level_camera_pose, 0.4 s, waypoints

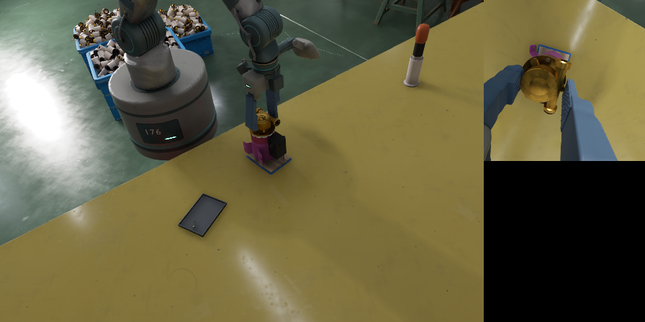R -4 649 813, 2 100 0, 78 -1 63, 59. Base. Camera 781, -9 71 70, 99 13 0
R499662453502600500578499563059 B500500500

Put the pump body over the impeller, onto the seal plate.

R499663453501600500578499563050
